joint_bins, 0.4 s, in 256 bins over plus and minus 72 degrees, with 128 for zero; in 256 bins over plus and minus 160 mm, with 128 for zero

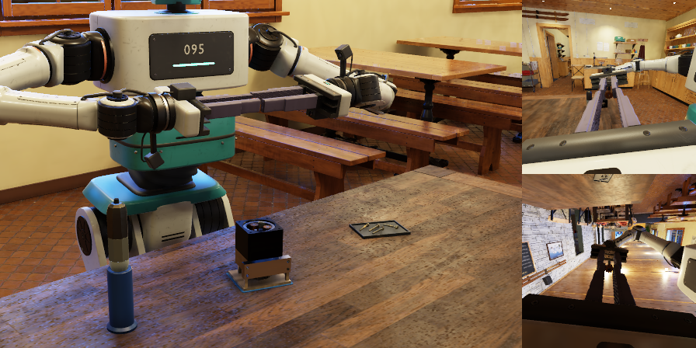R joints 78 63 -87 116 -3 37 -87, 401 -22 1077, 0 100 0, -98 0 18, 16. L joints 50 55 -52 116 -34 39 -61, 400 6 1077, 0 -100 0, -99 0 17, 30. Torso joints 310. Base. Camera 1440 -697 1311, -79 54 -29, 56 83 2

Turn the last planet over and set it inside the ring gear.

128 128 128 128 128 128 128 64 128 128 128 128 128 128 128 0 128 128 128 128
